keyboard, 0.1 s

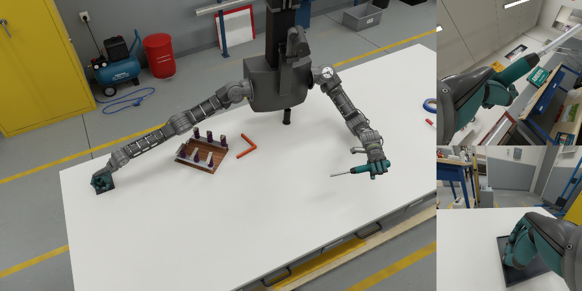R -723 1340 1033, -16 89 -43, -98 -10 16, 5, tips 18 32 106, 18 58 108, 7 44 67, -10 42 59. L 550 1084 810, 10 48 -87, 33 81 48, 0, tips 36 -63 103, 20 -36 70, 6 -34 70, -9 -32 64. Base. Camera 1340, -6 71 70, 100 8 0

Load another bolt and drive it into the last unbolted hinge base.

R> r2 w1 z3
